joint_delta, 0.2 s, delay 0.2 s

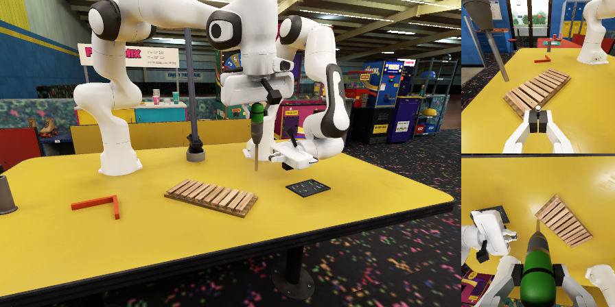R joints 22 27 22 85 1 73 41, 561 93 317, -17 10 -98, 1 -99 -10, 36. L joints -27 25 20 142 78 79 16, 459 209 136, 0 -99 -10, -100 0 0, 2. Camera 1155 -174 401, -91 29 -30, 30 95 1

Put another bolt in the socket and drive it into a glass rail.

R595468501464416538625464 L500500500500500500500498
